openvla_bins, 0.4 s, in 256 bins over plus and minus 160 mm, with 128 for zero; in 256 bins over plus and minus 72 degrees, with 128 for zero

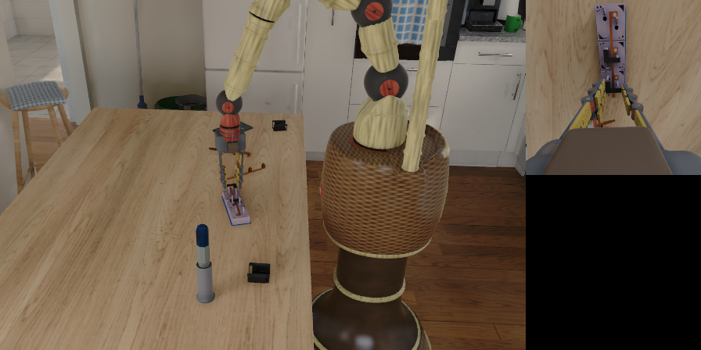R -104 21 1737, -1 87 49, -97 12 -22, 32. Base. Camera 944, 1 -87 -49

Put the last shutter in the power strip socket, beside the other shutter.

128 136 132 128 128 129 51 128 128 128
